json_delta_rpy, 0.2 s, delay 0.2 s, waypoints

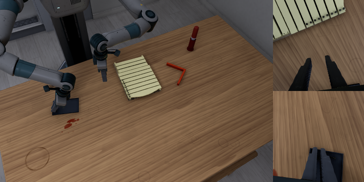R 598 -303 30, -15 -47 -87, -96 29 0, 8. L 577 21 115, 0 0 -100, 94 -34 0, 36. Base. Camera 1363 -198 1133, -50 27 -82, 46 89 2

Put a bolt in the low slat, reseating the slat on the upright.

{"right": {"position": {"x": 0.6, "y": 0.6, "z": 6.6}, "rotation": {"roll": 2.5, "pitch": -0.3, "yaw": 11.8}, "grip": 0.07}, "left": {"position": {"x": 0.4, "y": 0.2, "z": -0.3}, "rotation": {"roll": 0.0, "pitch": 0.0, "yaw": -0.1}}, "base": {"forward": -0.1, "left": -0.5, "turn_left": 0.0}}
